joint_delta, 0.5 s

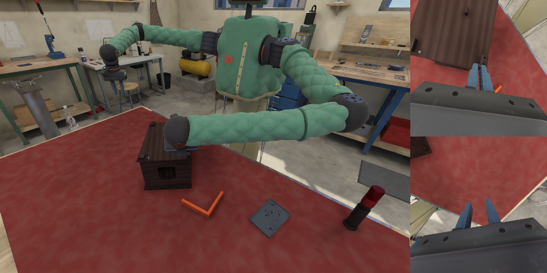R joints 108 71 -111 115 -86 83 -3, 676 -436 1042, 0 1 -100, 71 -71 -1, 30. L joints 79 45 -85 92 118 -88 -90, 765 179 982, -42 -40 -81, -71 71 1, 6. Torso joints 708. Base. Camera 1141 603 1434, -63 -53 -56, -65 76 1

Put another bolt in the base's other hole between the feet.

R499500499500500499500500 L485488504486514508489494 T502 B500500500
